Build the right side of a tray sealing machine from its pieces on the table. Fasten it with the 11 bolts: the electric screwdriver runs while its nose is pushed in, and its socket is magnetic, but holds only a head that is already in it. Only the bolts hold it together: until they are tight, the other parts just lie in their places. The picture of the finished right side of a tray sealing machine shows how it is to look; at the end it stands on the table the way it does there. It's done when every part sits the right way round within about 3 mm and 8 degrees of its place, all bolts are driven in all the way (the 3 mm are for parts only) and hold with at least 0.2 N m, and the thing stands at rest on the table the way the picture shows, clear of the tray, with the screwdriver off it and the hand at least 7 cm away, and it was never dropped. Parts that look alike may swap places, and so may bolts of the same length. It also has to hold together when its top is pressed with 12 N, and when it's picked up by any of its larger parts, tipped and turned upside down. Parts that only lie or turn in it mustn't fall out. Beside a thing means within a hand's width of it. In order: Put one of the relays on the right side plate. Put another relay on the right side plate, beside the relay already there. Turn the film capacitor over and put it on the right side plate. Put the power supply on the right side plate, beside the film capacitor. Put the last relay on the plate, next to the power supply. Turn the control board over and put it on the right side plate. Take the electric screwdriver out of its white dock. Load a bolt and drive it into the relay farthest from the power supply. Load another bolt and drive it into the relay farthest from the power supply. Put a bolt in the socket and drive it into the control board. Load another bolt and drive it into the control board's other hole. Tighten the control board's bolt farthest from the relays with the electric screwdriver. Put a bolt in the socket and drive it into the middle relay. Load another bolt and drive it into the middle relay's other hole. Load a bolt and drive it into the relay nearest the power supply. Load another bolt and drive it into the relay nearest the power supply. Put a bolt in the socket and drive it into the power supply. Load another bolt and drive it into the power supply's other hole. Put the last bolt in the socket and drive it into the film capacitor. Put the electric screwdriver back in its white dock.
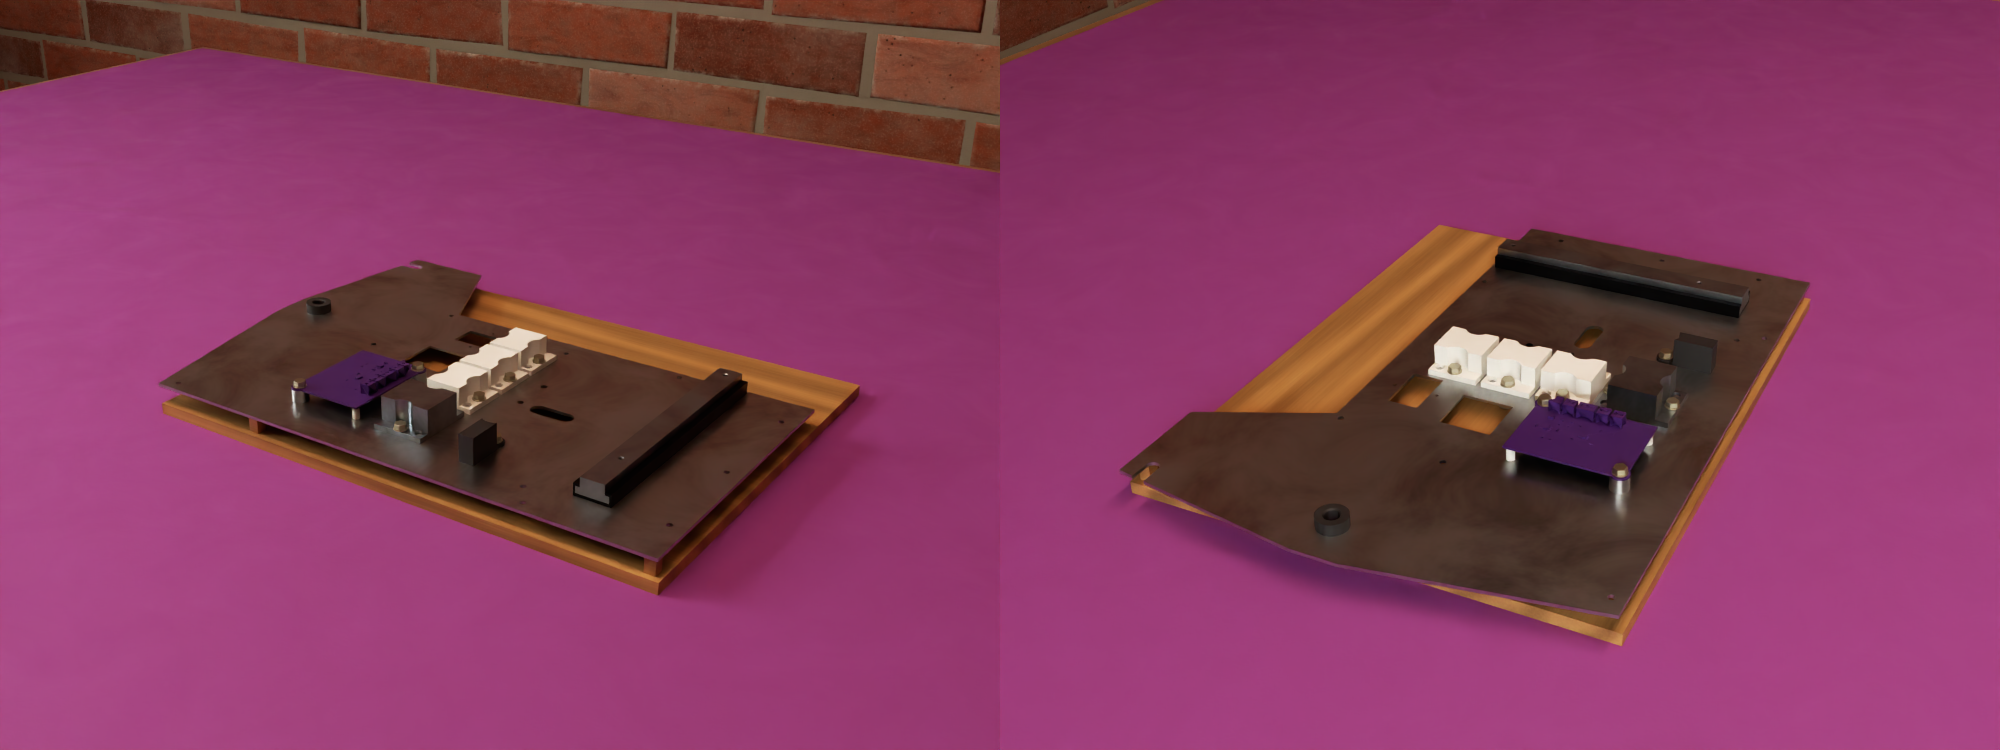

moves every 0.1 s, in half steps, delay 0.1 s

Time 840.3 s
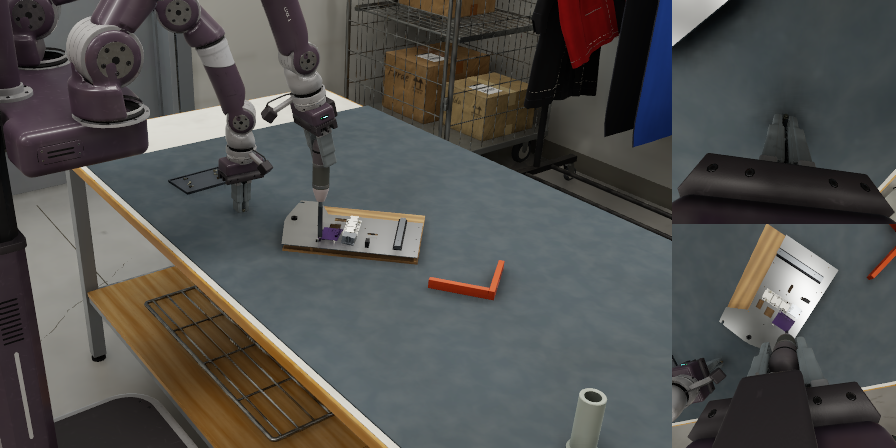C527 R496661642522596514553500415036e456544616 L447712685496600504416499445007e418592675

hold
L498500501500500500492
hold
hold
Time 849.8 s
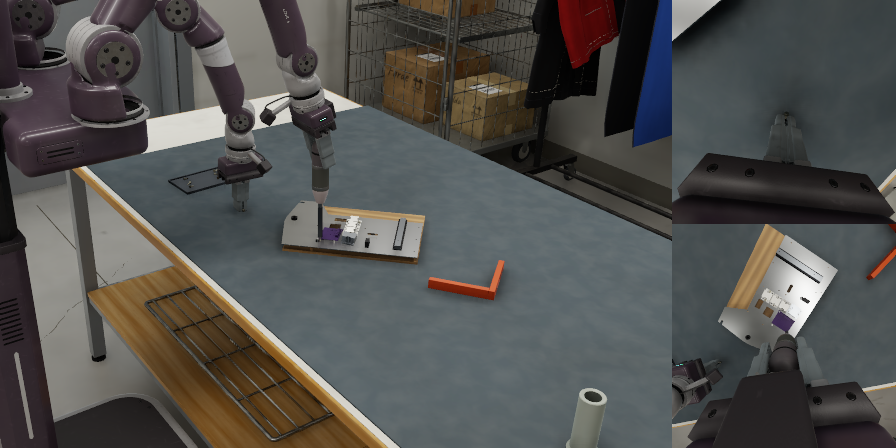C527 R496662641523596514553500415036e456545616 L447711686496600505416499446002e418592676

hold
hold
hold
hold
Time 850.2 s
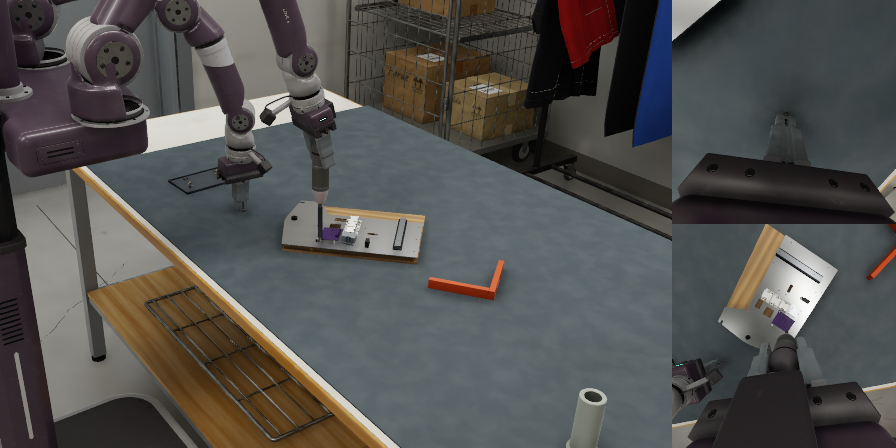C527 R496662641523596514553500415036e456545616 L447711686496600505416499446002e418592676

hold
hold
hold
hold
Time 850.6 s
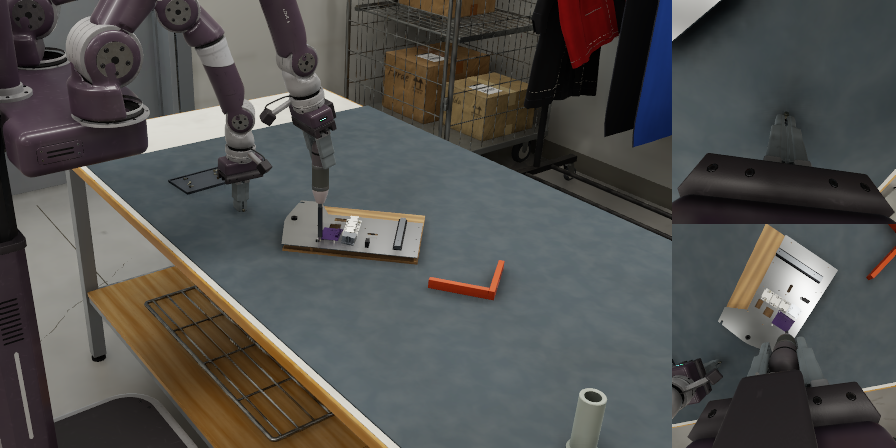C527 R496662641523596514553500415036e456545616 L447711686496600505416499446002e418592676

hold
hold
hold
hold
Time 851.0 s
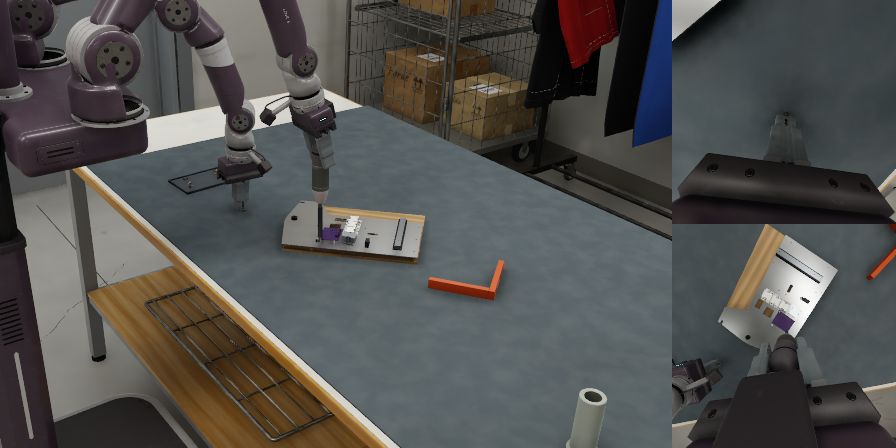C527 R496662641523596514553500415036e456545616 L447711686496600505416499446002e418592676

R494502501
R493496499
R493492499
R494492501
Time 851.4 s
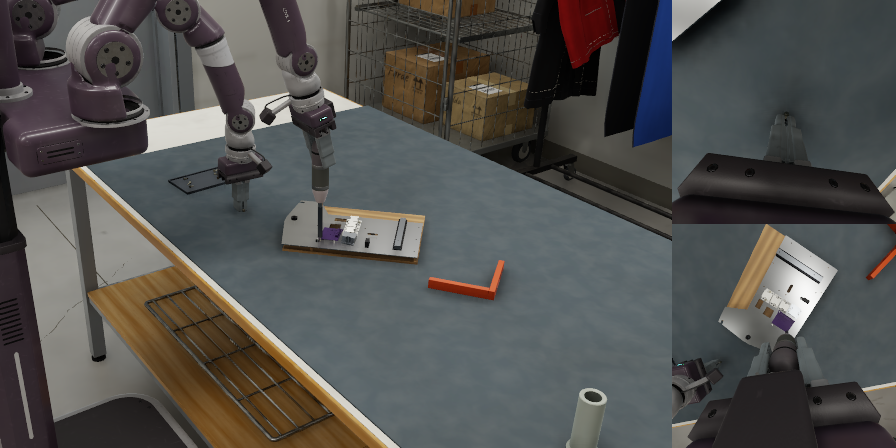C527 R496662641523596514553500415036e456544616 L447711686496600505416499446002e418592676

R494490501
R492490502
R490494502
R490496502
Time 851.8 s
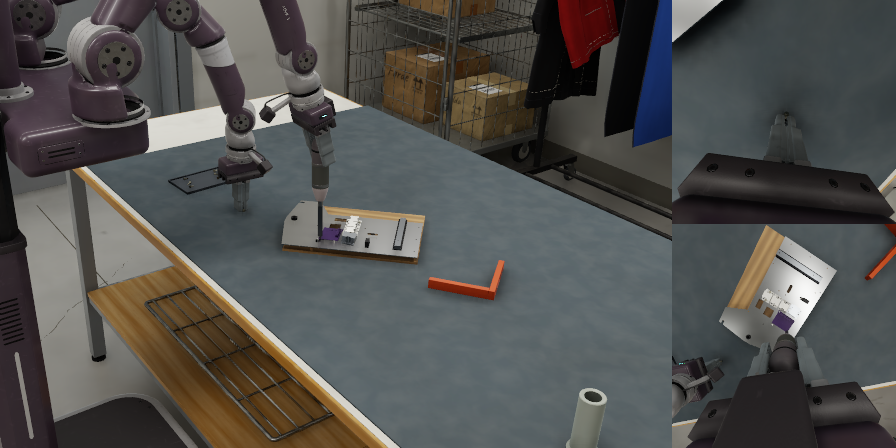C527 R496661641524596514553500415036e455543616 L447711686496600505416499446002e418592676

hold
hold
hold
hold
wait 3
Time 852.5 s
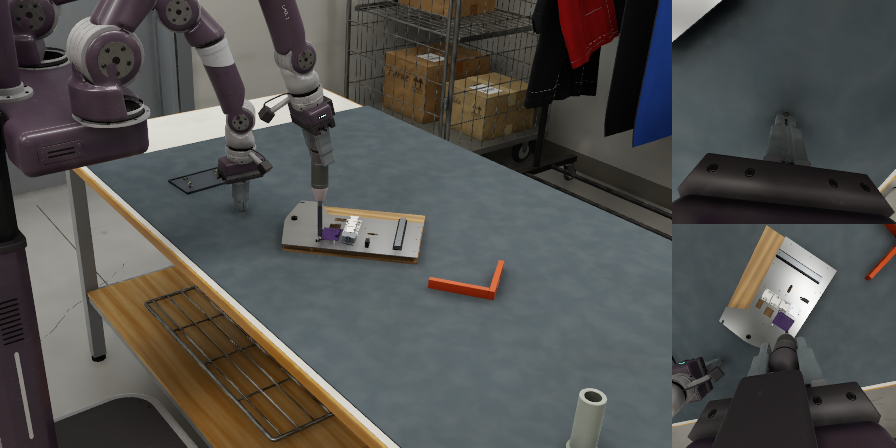C527 R496661641524596514553500415036e455543616 L447711686496600505416499446002e418592676

hold
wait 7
R491498504
R491500504
R491502504
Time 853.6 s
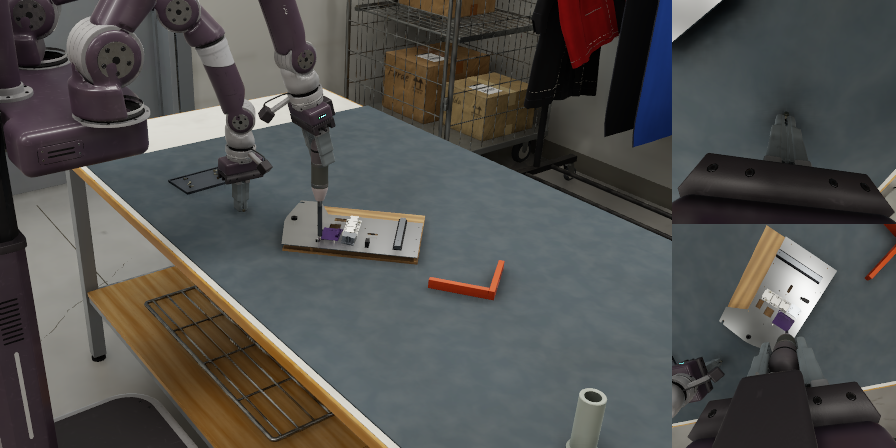C527 R496661641524596514553499415036e455543616 L447711686496600505416499446002e418592676

R490502502
R491502500
R493504499
R494506501
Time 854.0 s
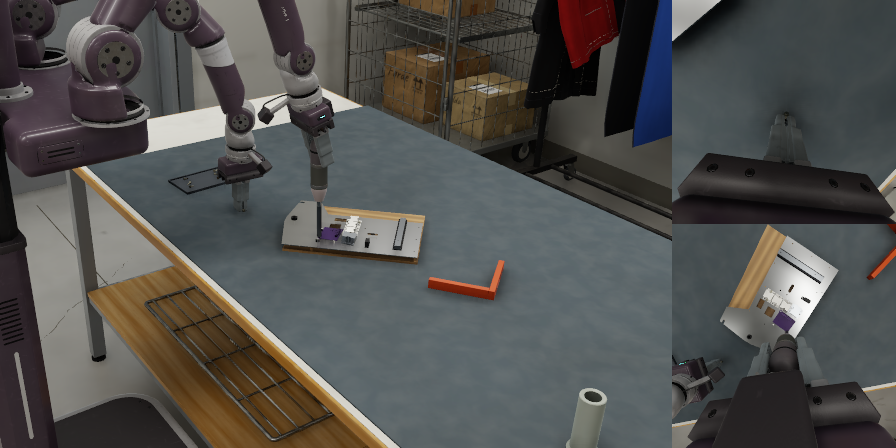C527 R495661641524596515553500415036e455544616 L447711686496600505416499446002e418592676

R495506503
R496506502
R496506500
R494504496
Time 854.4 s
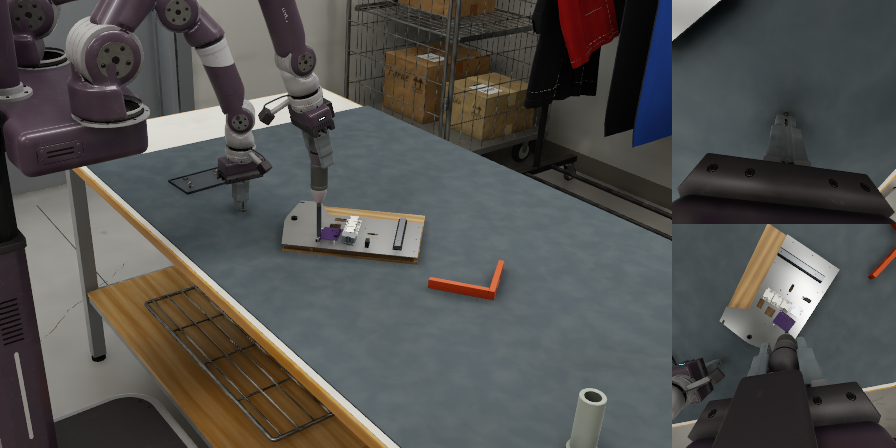C527 R495662642523596514553500415036e456544617 L447711686496600505416499446002e418592676

hold
R495504494
R495504494
hold
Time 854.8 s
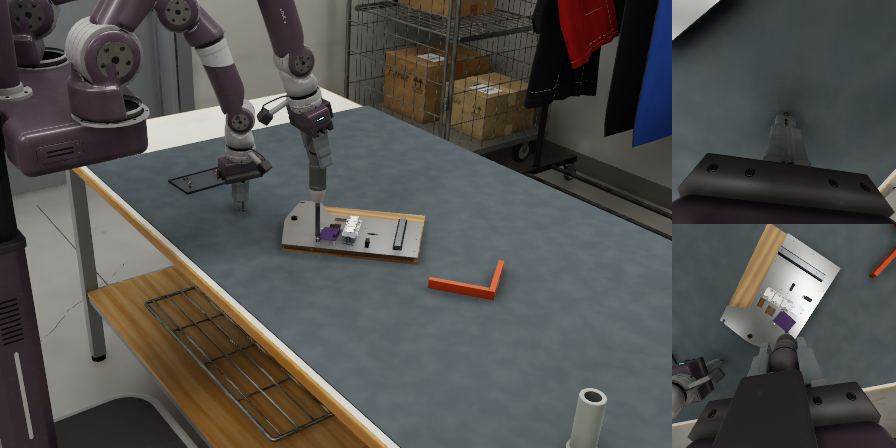C527 R495662642523596515553500415036e455544617 L447711686496600505416499446002e418592676

hold
R500502496
R501502497498500501500
R504502498
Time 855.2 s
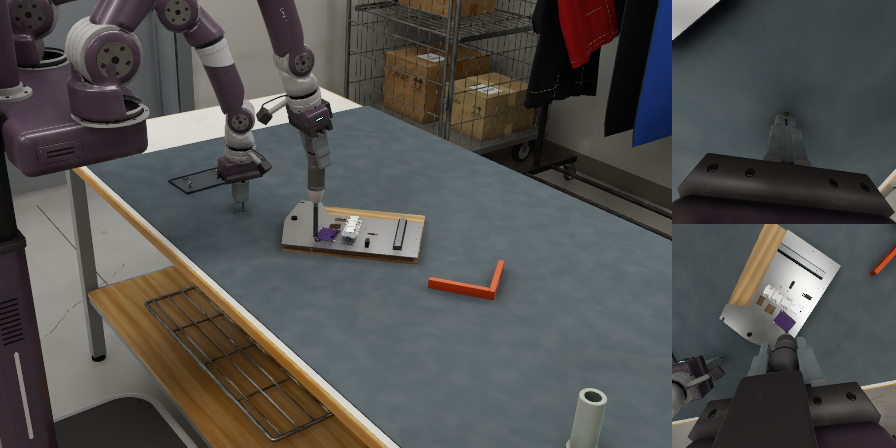C527 R494662641522597514553500415036e455544617 L447711686496600505416499446002e418592676

hold
hold
hold
hold
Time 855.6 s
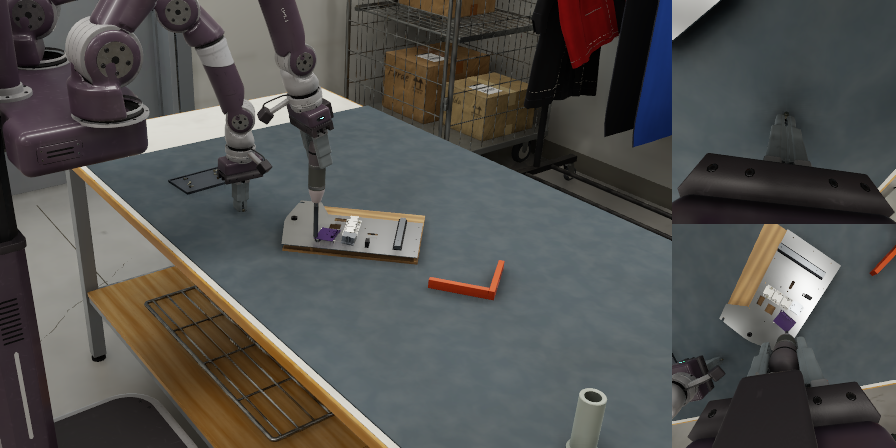C527 R494662642522597514553500415036e456544617 L447711686496600505416499446002e418592676

hold
hold
hold
hold
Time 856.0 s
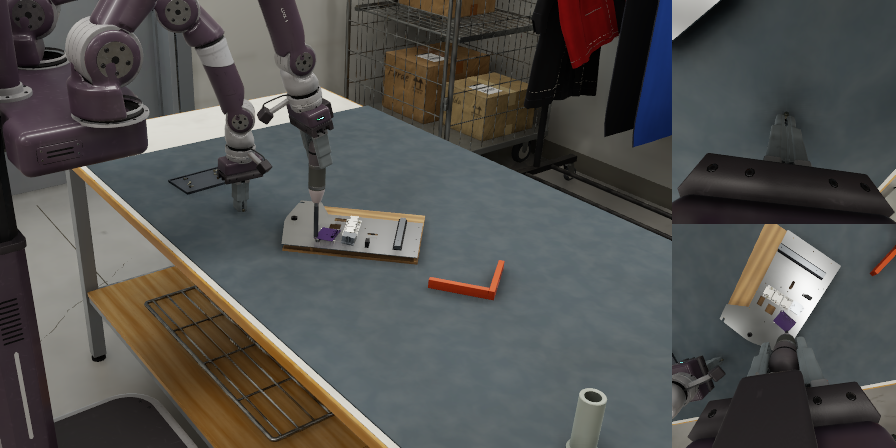C527 R494662642522597514553500415036e456544617 L447711686496600505416499446002e418592676

hold
hold
hold
hold
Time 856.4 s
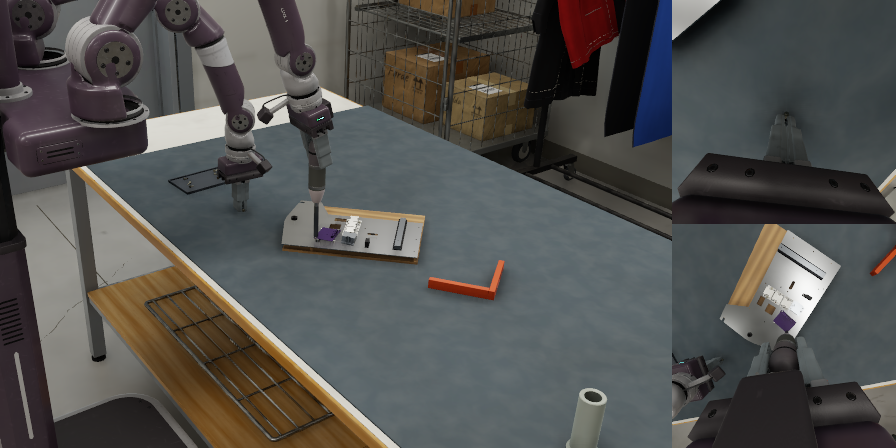C527 R494662642522597514553500415036e456544617 L447711686496600505416499446002e418592676

hold
hold
hold
hold
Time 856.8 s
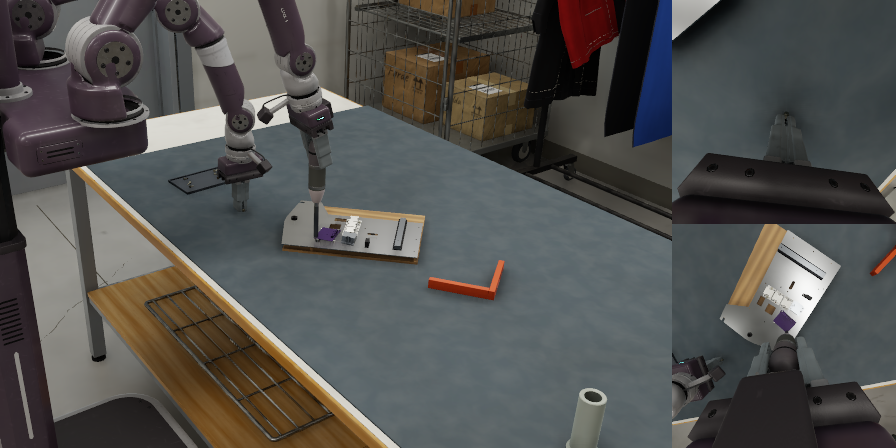C527 R494662642522597514553500415036e456544617 L447711686496600505416499446002e418592676

hold
hold
hold
hold
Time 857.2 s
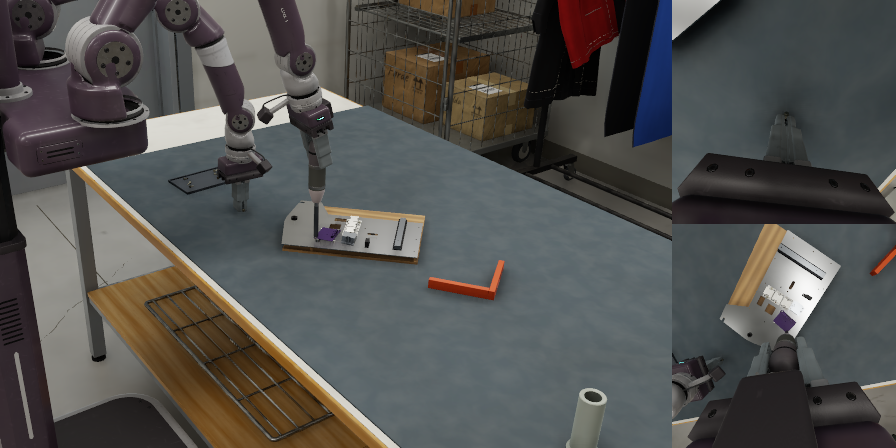C527 R494662642522597514553500415036e456544617 L447711686496600505416499446002e418592676

hold
hold
hold
hold
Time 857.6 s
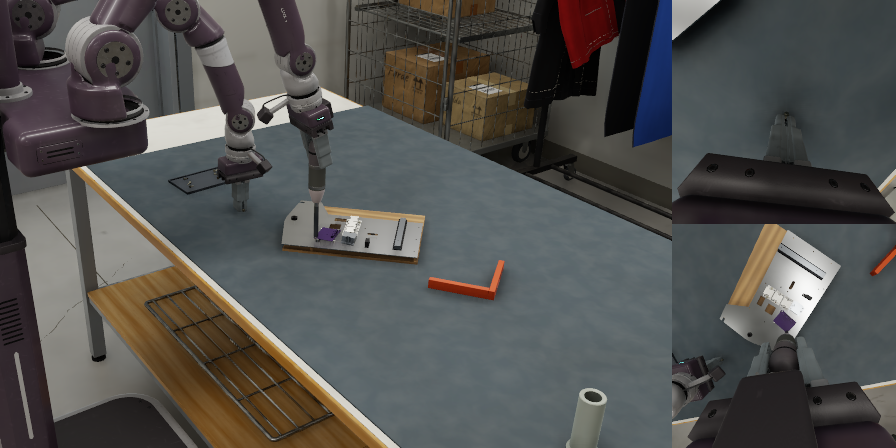C527 R494662642522597514553500415036e456544617 L447711686496600505416499446002e418592676

hold
hold
hold
hold
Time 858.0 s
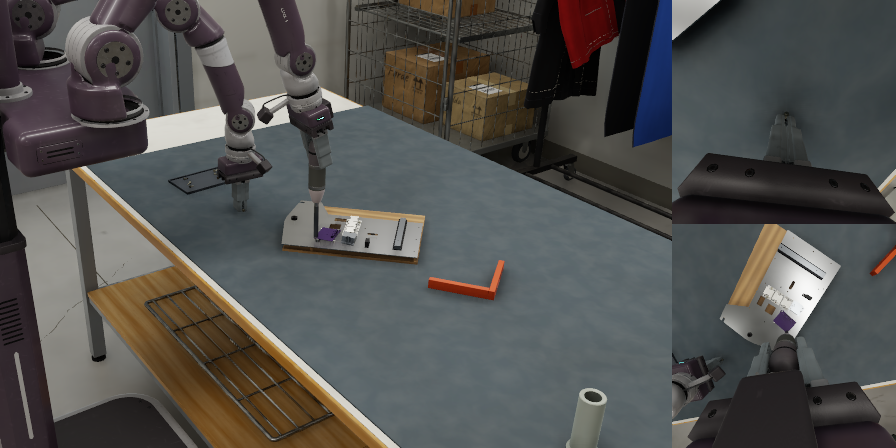C527 R494662642522597514553500415036e456544617 L447711686496600505416499446002e418592676

hold
hold
hold
hold
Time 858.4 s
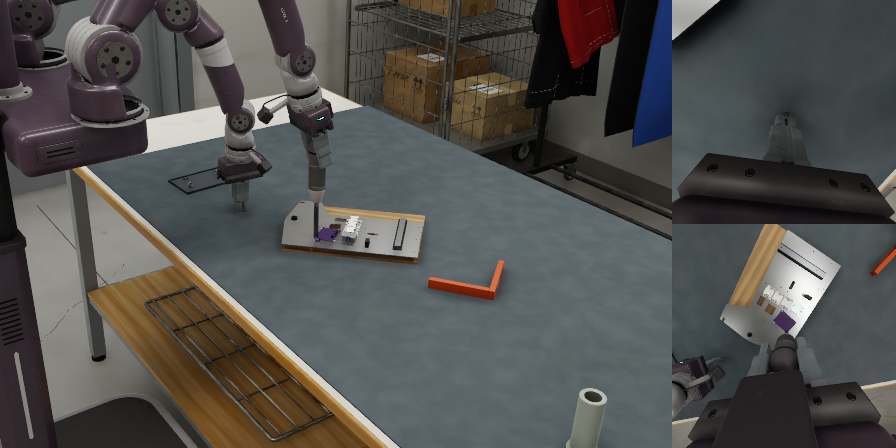C527 R494662642522597514553500415036e456544617 L447711686496600505416499446002e418592676

hold
hold
hold
hold
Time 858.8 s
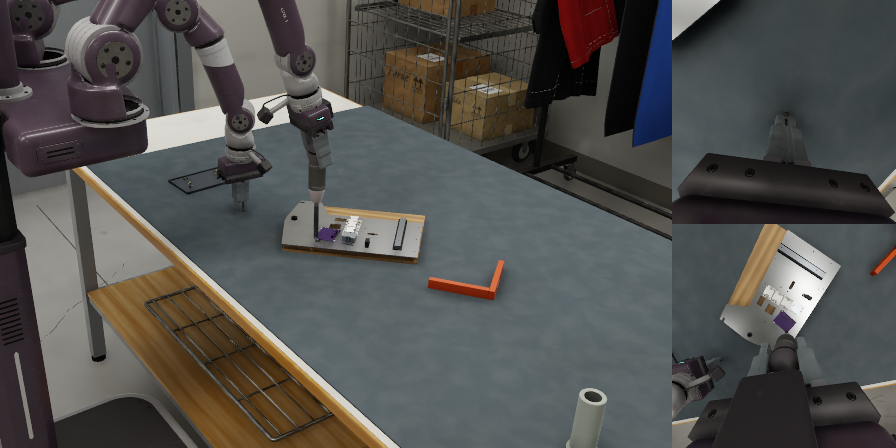C527 R494662642522597514553500415036e456544617 L447711686496600505416499446002e418592676

hold
R503496497
R502490495
R500490496
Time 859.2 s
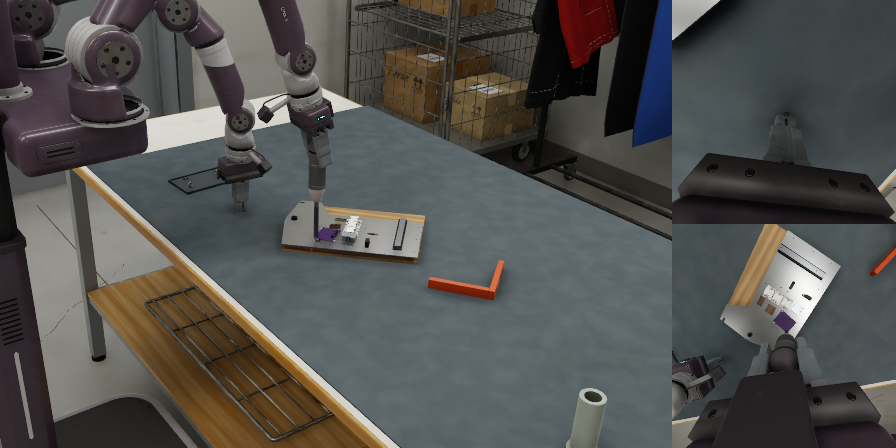C527 R495661642521597514553500415036e455544617 L447711686496600505416499446002e418592676

R503490497
R504490498
R505492497
R506494495
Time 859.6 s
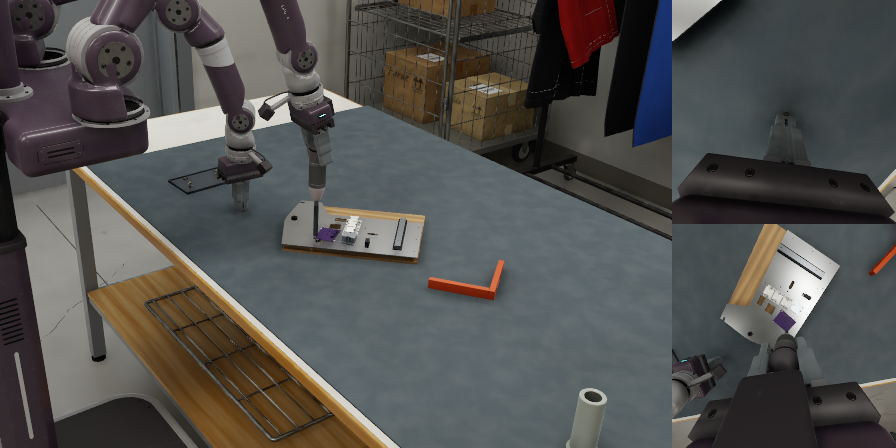C527 R495661642521597514553501415036e455543616 L447711686496600505416499446002e418592676

R508494494
R508494494
R508494494
hold
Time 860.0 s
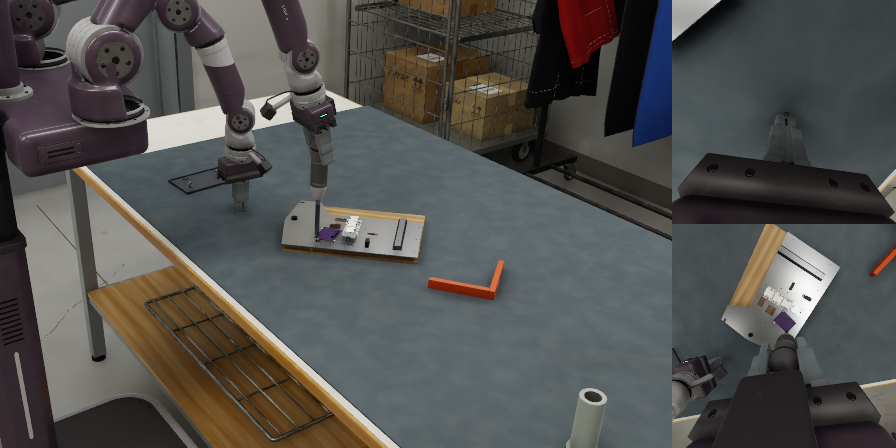C527 R496660642520597514553501415036e455543616 L447711686496600505416499446002e418592676

hold
hold
hold
hold
hold
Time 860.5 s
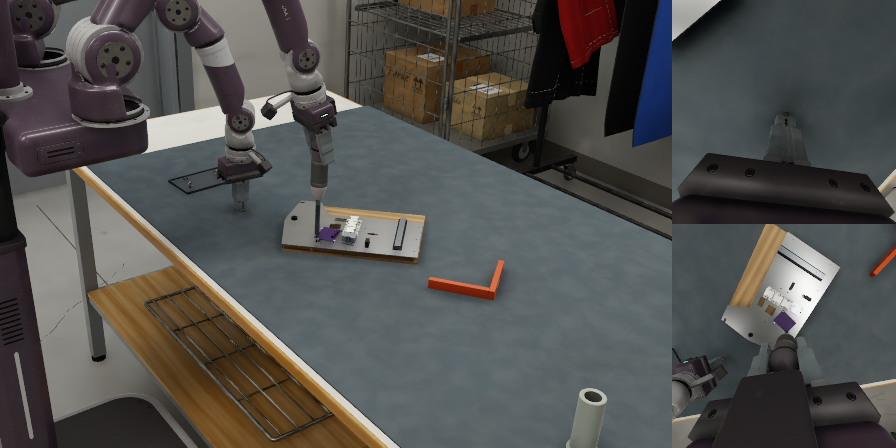C527 R496660642520597514553501415036e456543616 L447711686496600505416499446002e418592676

hold
hold
hold
hold
hold
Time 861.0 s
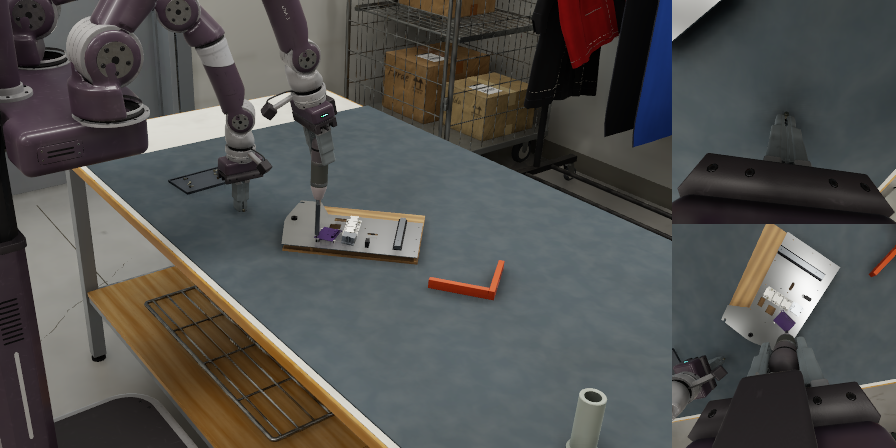C527 R496660642520597514553501415036e456543616 L447711686496600505416499446002e418592676

hold
hold
hold
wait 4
R507496490
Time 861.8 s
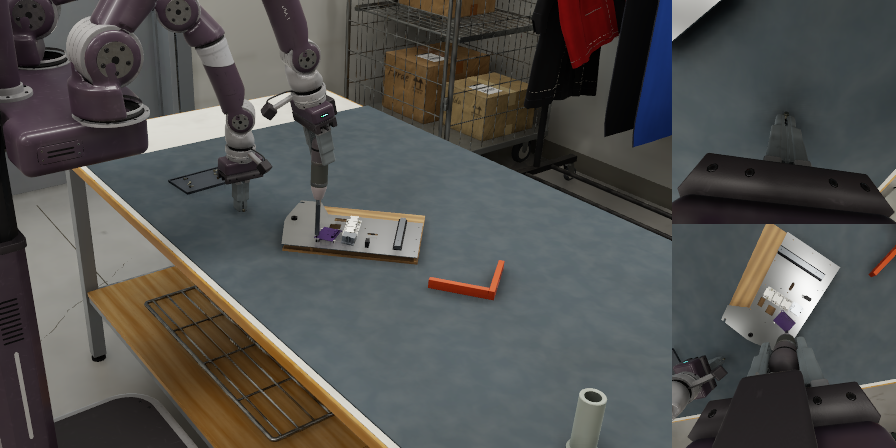C527 R496660642520597514553501415036e456543616 L447711686496600505416499446002e418592676

R510498489
R510500489
R510502489
R508504490
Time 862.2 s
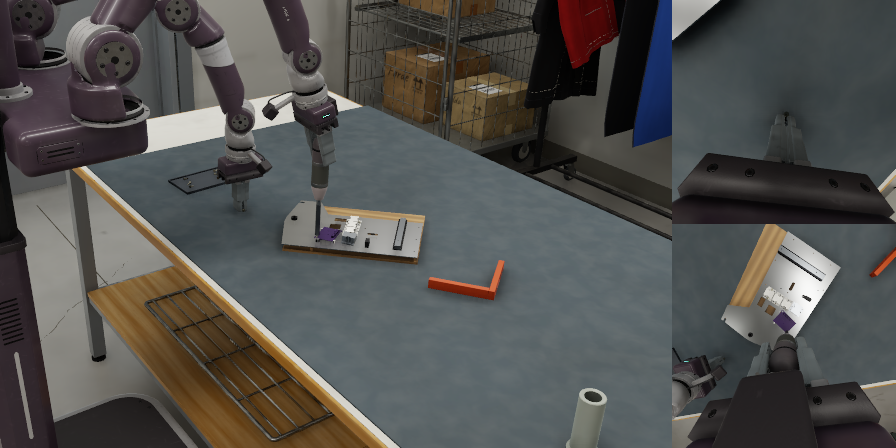C527 R496661642519597514553502415036e456544616 L447711686496600505416499446002e418592676

R508504490
R508504490
R508506490
R508506490
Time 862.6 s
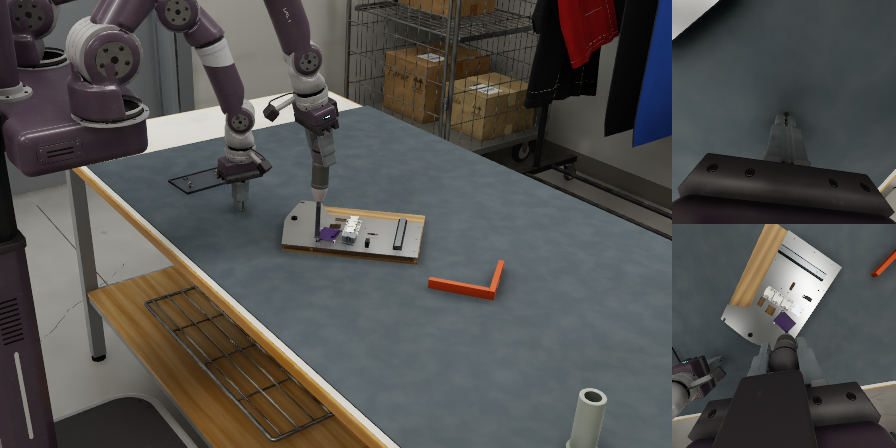C527 R496661642519597514553502415036e457545616 L447711686496600505416499446002e418592676

R510506489
hold
R509504487
R509504485
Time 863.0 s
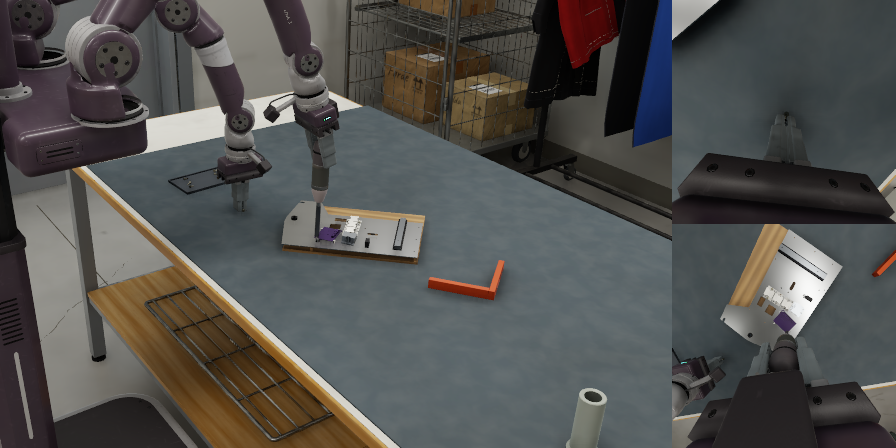C527 R496662642519597514554502416036e457545616 L447711686496600505416499446002e418592676

R506504484
R505504482
R506504484
R507504486
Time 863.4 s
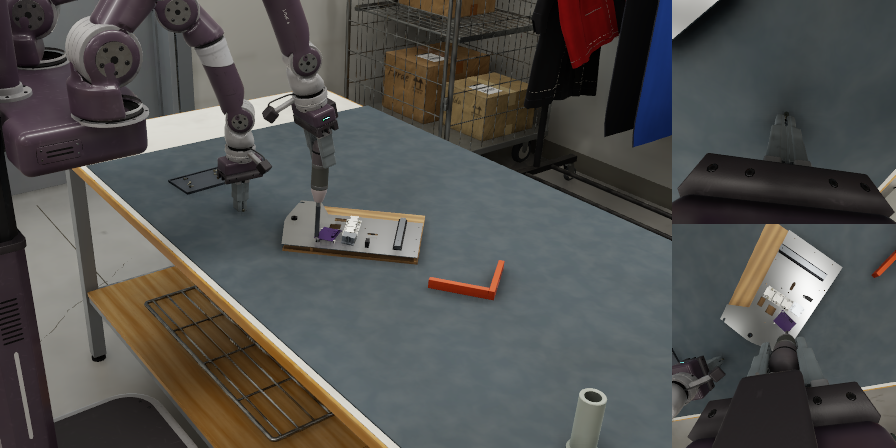C527 R496662642519597515554502416036e457545616 L447711686496600504416499446002e418592676

R507504486
hold
R509504487
hold
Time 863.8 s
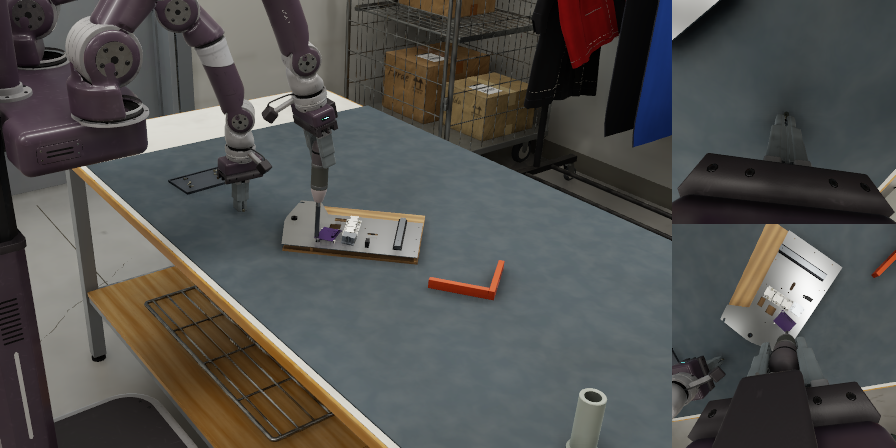C527 R496662642520597515554502416036e457545616 L447711686496600505416499446002e418592676

hold
hold
hold
hold
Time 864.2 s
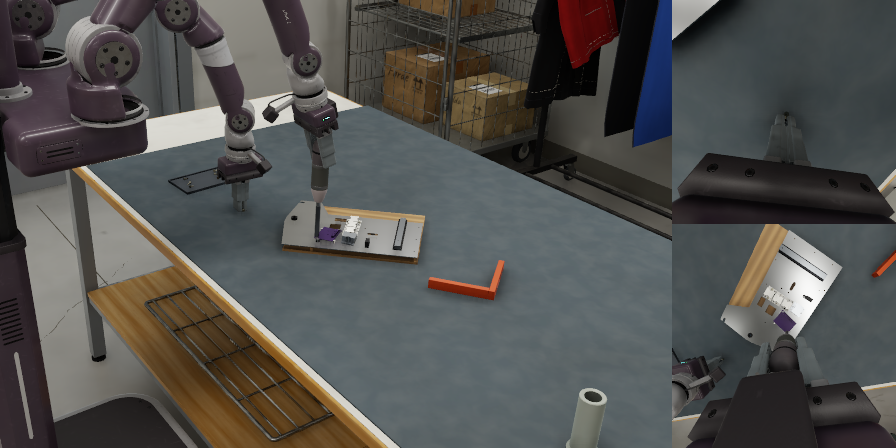C527 R496662642519597514554502416036e457545616 L447711686496600505416499446002e418592676

hold
hold
hold
hold
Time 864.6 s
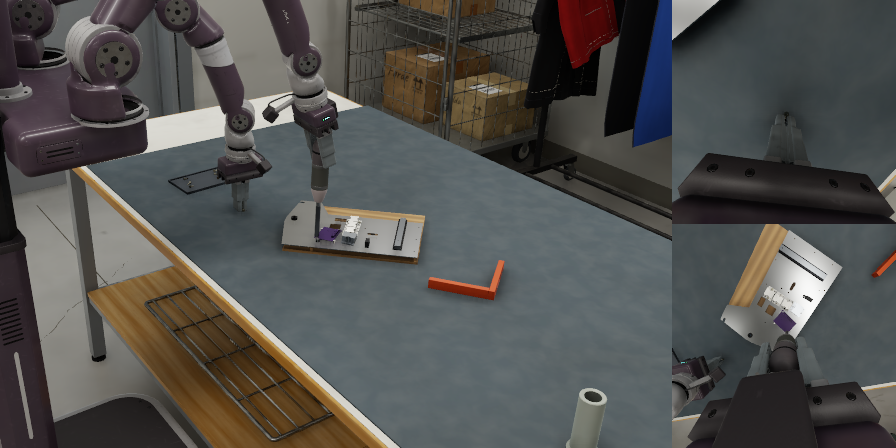C527 R496662642519597514554502416036e457545616 L447711686496600505416499446002e418592676

hold
hold
hold
hold
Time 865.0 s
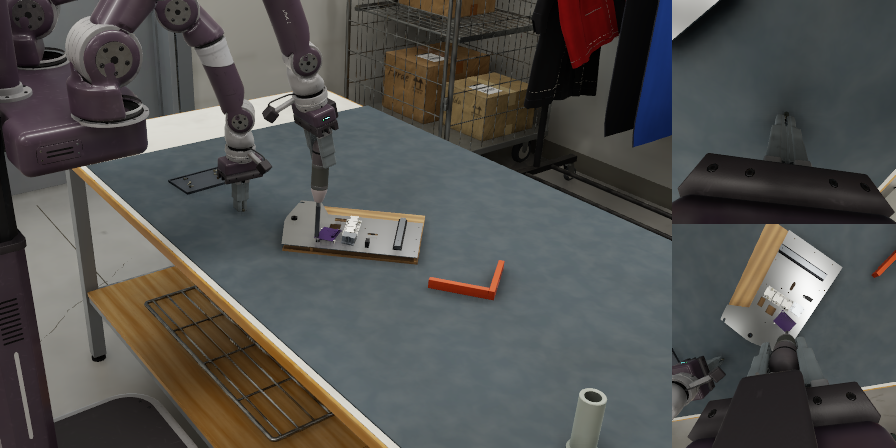C527 R496662642519597514554502416036e457545616 L447711686496600505416499446002e418592676

hold
hold
hold
hold
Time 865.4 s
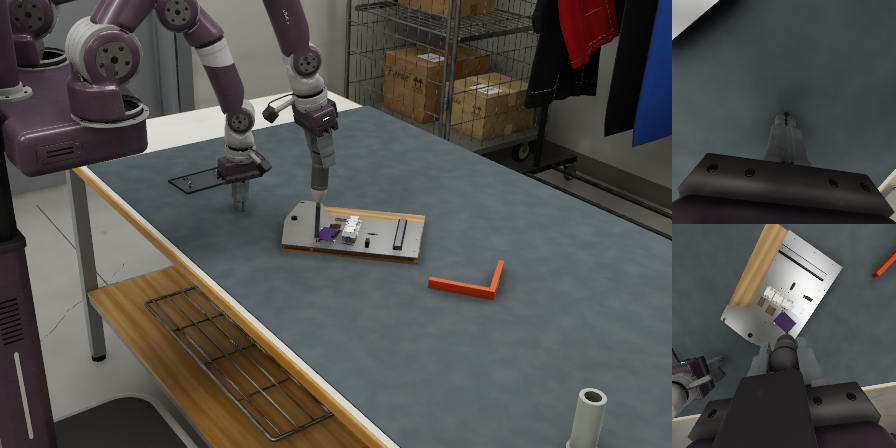C527 R496662642519597514554502416036e457545616 L447711686496600505416499446002e418592676

hold
hold
hold
hold
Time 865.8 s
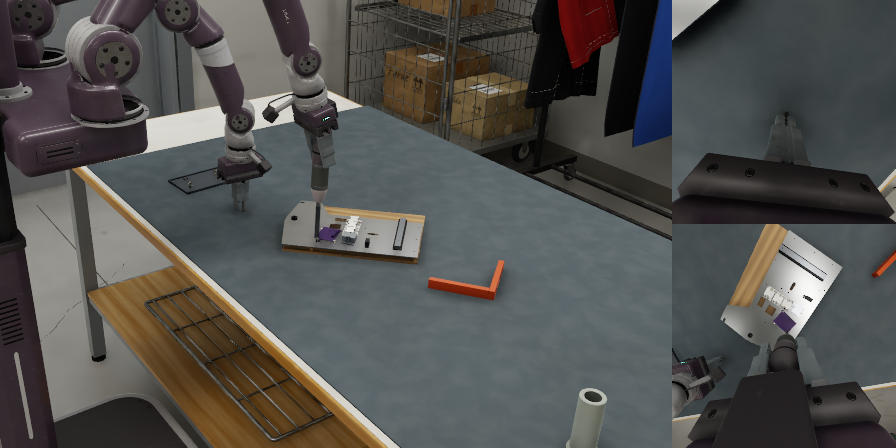C527 R496662642519597514554502416036e457545616 L447711686496600505416499446002e418592676

hold
hold
hold
hold
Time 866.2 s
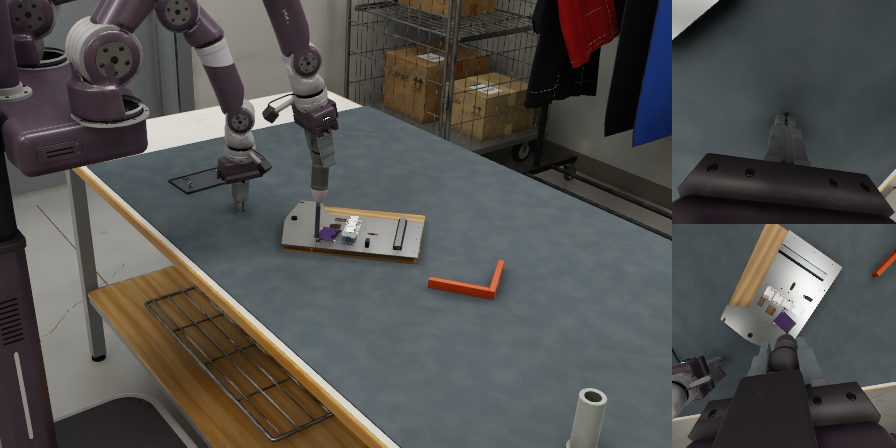C527 R496662642519597514554502416036e457545616 L447711686496600505416499446002e418592676

hold
hold
hold
hold
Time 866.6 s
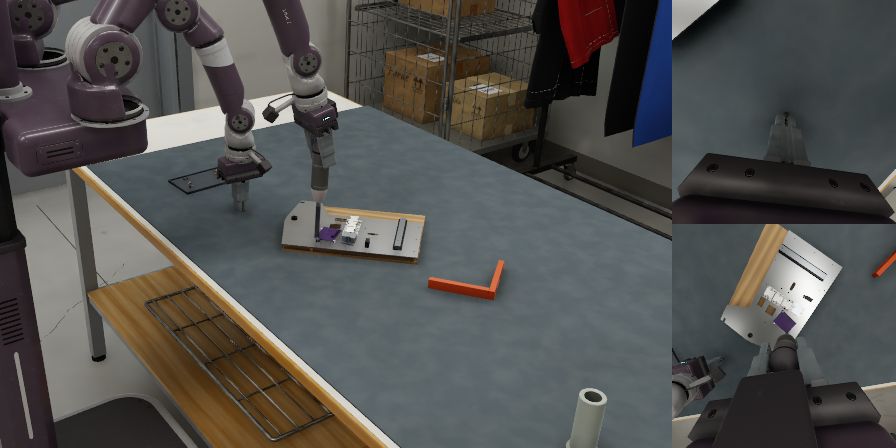C527 R496662642519597514554502416036e457545616 L447711686496600505416499446002e418592676

hold
hold
hold
hold
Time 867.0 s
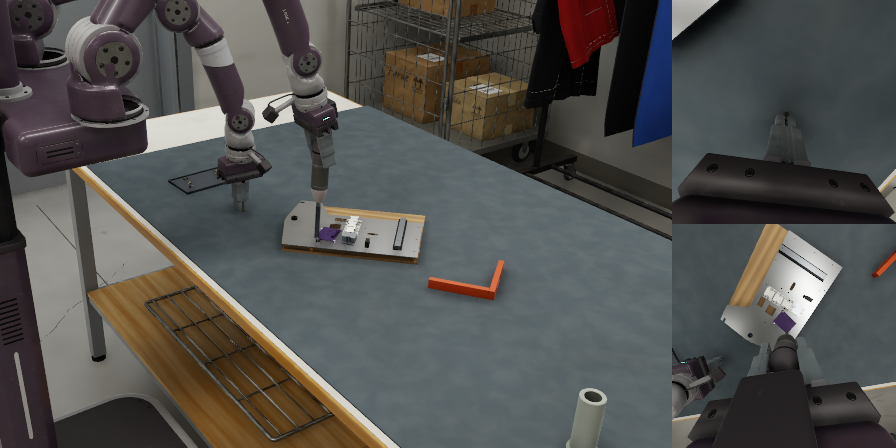C527 R496662642519597514554502416036e457545616 L447711686496600505416499446002e418592676

hold
hold
R509498485
R507494486
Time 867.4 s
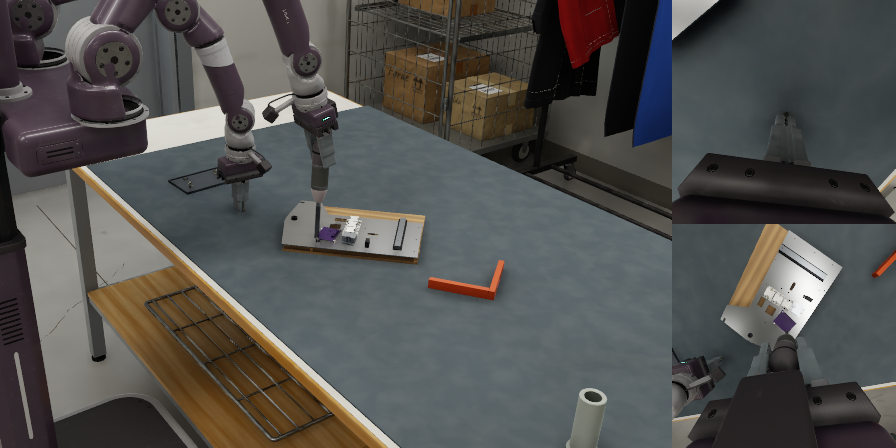C527 R496662642519597514554502416036e457545616 L447711686496600505416499446002e418592676

R507494486
R508492488
R511490486
R512492483
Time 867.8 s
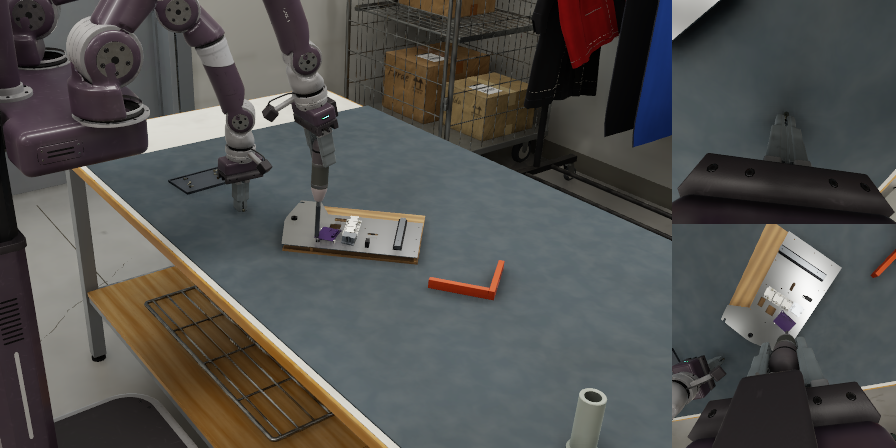C527 R496661642519597514553502416036e456544616 L447712686496600504416499446002e418592676

R510494484
R509496485
hold
R497496499
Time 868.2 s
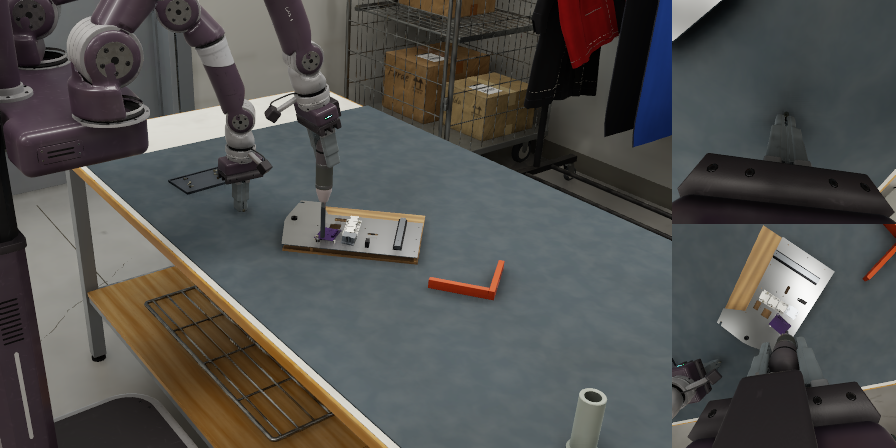C527 R498661640522597514553500415036e456544615 L447711686496600505416499446002e418592676

hold
hold
hold
hold
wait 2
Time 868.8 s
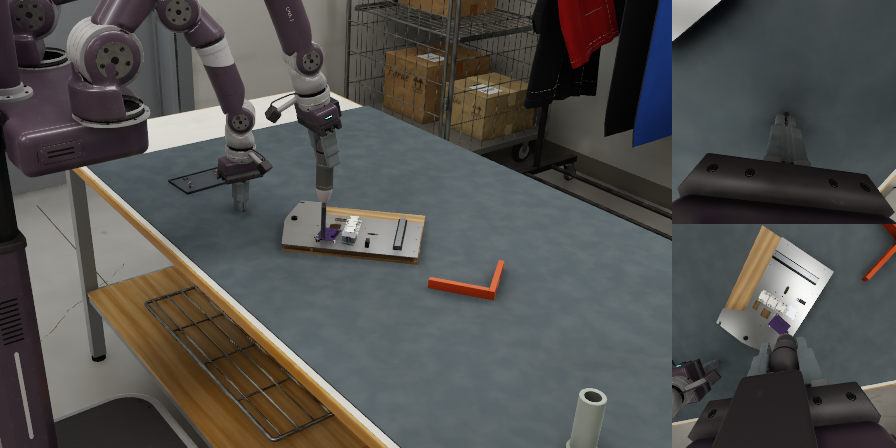C527 R498661640522597513553500415036e457544615 L447711686496600505416499446002e418592676

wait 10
R495496503
R488498508
R485498507
R491500504
R496500502
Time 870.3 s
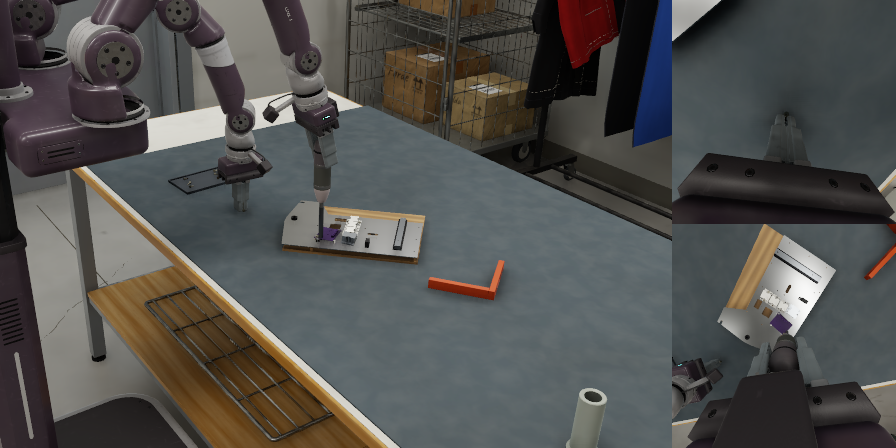C527 R497661641522597513553500415036e456544616 L447711686496600505416499446002e418592676

R497502499
R497502499
R498502501
R499502503
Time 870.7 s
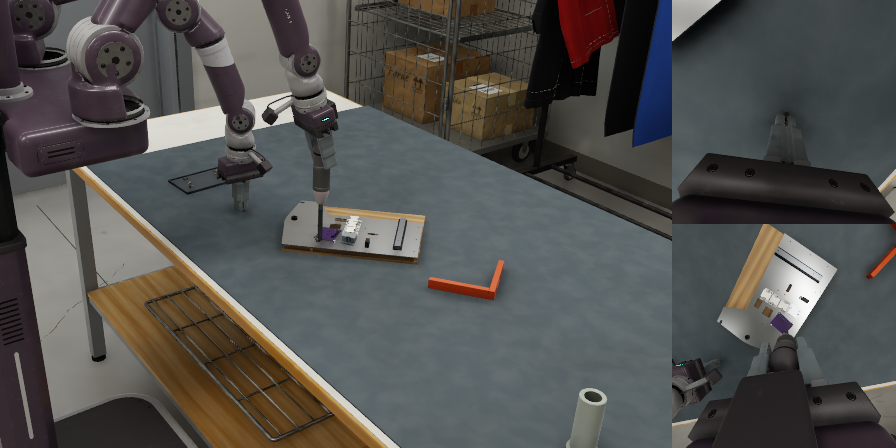C527 R497662641522597514553500415036e456545616 L447711686496600505416499446002e418592676

R499504503
hold
R497502499
R497500497
